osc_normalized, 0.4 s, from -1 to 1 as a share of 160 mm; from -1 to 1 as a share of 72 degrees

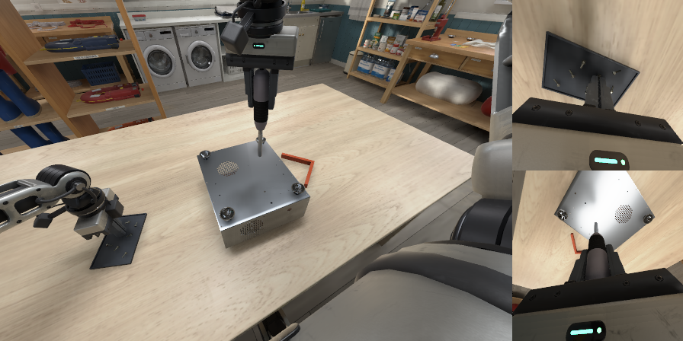R 432 -216 334, 10 -8 -99, 62 78 0, 31. L 504 189 15, -1 0 -100, 98 -17 -1, 2. Base. Head -27 45. Camera 112 -38 500, 63 -33 -71, -46 -89 0

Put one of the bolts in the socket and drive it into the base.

[0.000, 0.000, 0.000, 0.000, 0.000, 0.000, 0.99, -0.003, -0.002, 0.106, 0.000, 0.000, 0.000, 1.00, 0.000, 0.000, 0.000, 0.000, 0.000]
